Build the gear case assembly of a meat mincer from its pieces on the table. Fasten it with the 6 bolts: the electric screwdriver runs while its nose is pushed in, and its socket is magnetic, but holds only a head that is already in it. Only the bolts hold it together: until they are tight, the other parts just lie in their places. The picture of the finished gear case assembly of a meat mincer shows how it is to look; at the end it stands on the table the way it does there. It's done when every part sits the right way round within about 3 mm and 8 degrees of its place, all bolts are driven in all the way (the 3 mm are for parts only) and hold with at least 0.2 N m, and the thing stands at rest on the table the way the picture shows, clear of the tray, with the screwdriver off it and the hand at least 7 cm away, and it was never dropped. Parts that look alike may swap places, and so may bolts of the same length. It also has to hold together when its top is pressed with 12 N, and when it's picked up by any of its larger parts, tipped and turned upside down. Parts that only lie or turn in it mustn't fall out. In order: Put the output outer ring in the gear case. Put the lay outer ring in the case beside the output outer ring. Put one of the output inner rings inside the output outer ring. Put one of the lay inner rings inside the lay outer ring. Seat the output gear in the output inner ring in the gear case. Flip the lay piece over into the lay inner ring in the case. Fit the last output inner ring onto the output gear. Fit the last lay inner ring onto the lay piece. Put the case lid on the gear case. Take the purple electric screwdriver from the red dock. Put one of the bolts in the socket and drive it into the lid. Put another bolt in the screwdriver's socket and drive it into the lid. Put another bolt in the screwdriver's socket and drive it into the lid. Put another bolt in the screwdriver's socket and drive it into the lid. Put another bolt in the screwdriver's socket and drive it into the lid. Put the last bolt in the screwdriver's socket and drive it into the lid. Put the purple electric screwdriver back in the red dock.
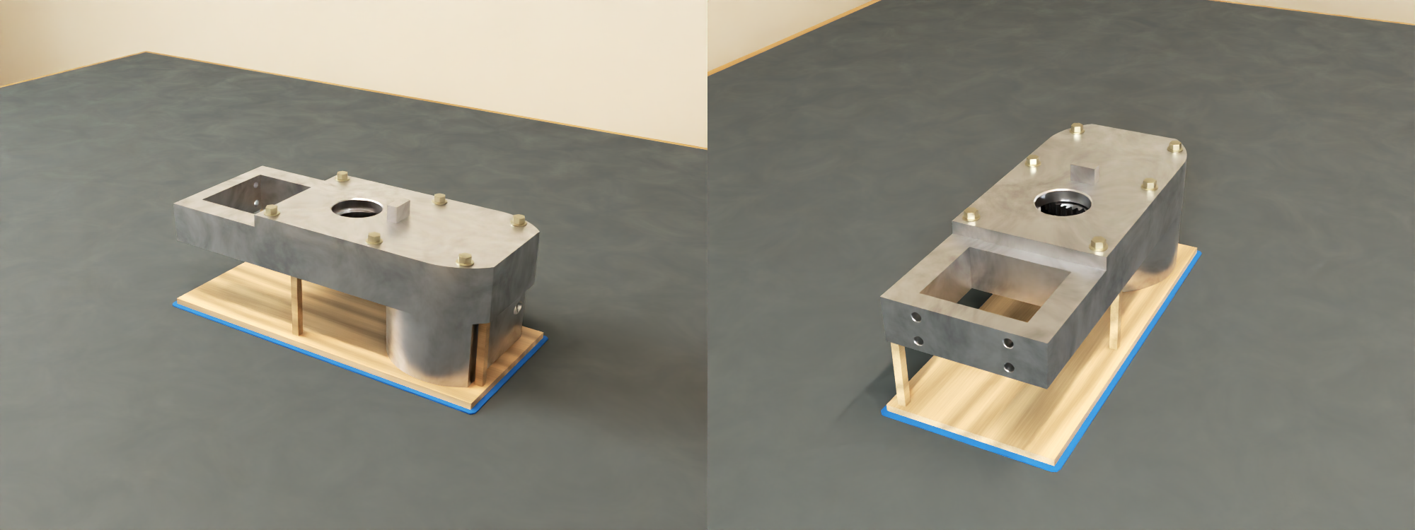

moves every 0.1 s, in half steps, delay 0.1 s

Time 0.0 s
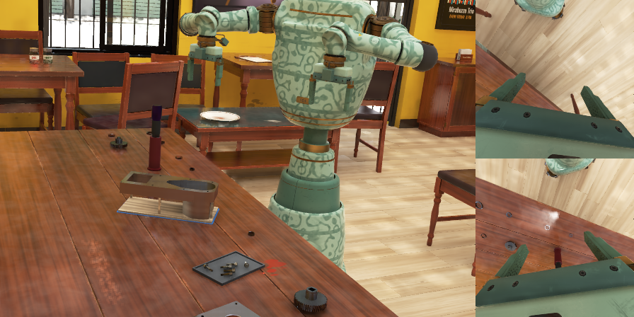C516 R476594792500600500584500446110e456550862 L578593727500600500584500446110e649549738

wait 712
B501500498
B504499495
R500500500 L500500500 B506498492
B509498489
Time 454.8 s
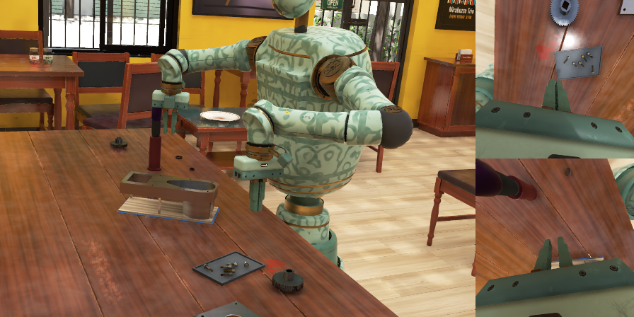C516 R454624724500600500600500498013e454578796 L521632590502600494411499454018e590573581

L537548416484500491540
L533554423484500491538
L529554432485500492500
L524552444487500493500
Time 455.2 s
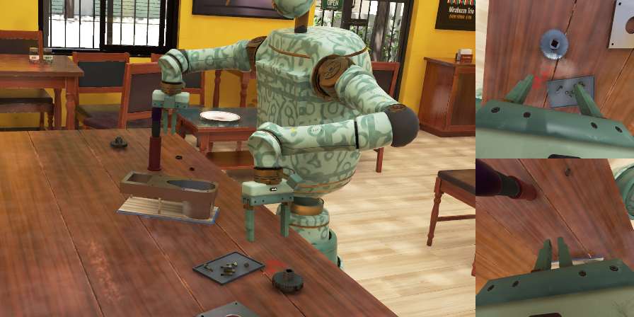C516 R454624724500600500600500498013e454578796 L528643573509598484411500454080e593571581

L518540458489500497500
L512526475493500499500
L505512488
hold
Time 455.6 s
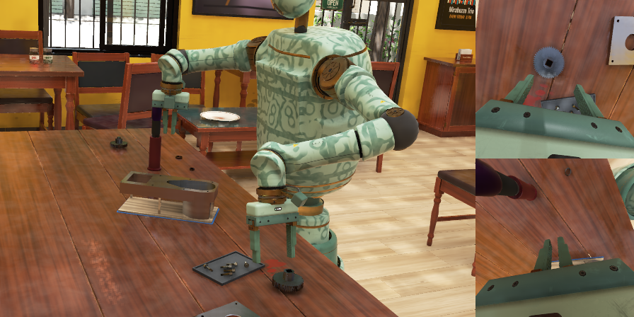C516 R454624724500600500600500498013e454578796 L531651565511597478411500454080e593574582

hold
hold
L501500502499500498500
hold
L500500500500500500500
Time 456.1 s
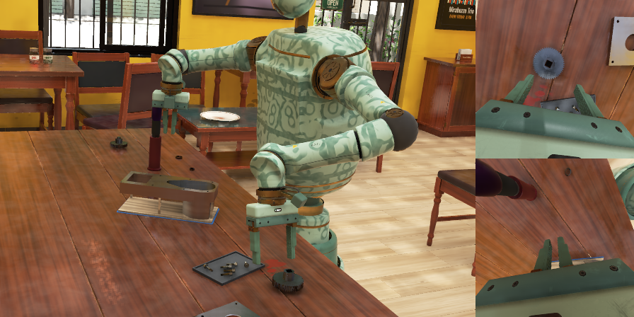C516 R454624724500600500600500498013e454578796 L531651565512597477411500454080e593574582

hold
hold
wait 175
L503498501501496502462
L507500496503488505500
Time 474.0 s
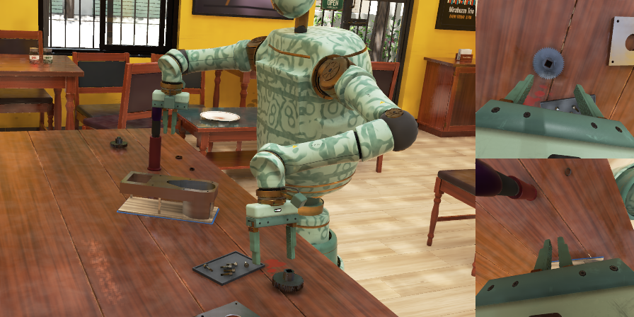C516 R454624724500600500600500498013e454578796 L531651565511597477411500454079e593574582

L513500491508474511500
L522502486513460516500
L527502483517450518500
L530502484519448519500
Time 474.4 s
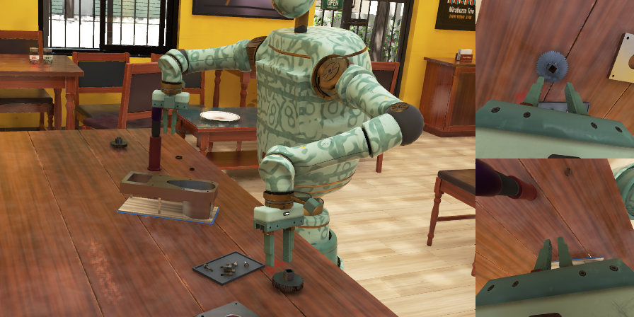C516 R454624724500600500600500498013e454578796 L534651563507599486424496435042e596570582

L528508485519454515500
L520516487515464510500
L511524492510478506500
L505524497
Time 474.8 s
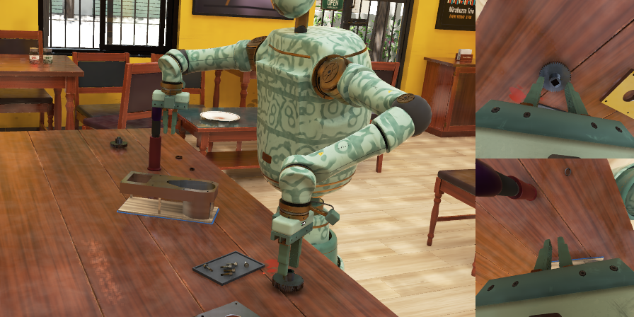C516 R454624724500600500600500498013e454578796 L539654559500600499447499415042e599565583

L501518502
L501512502
hold
L500502500
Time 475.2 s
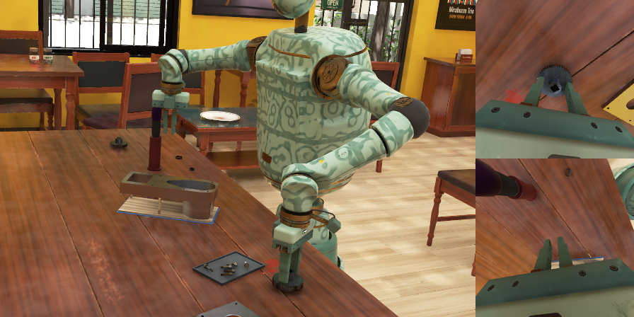C516 R454624724500600500600500498013e454578796 L540658559499600500449500414042e599567582

L500500500500500500460
L500498500500500500460
L500498500500500500460
hold
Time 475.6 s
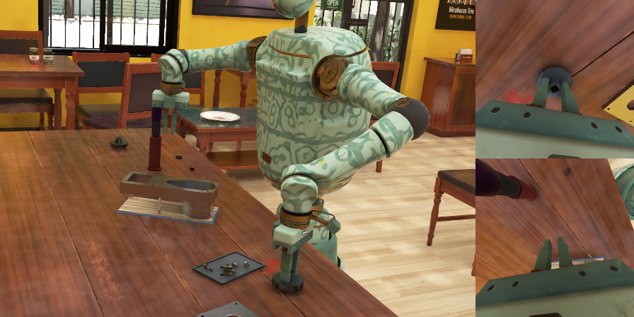C516 R454624724500600500600500498013e454578796 L540658559499600500449500414025e599567582

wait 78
L500492500
L501484502
L496472509498506501500
L489458522500514500500
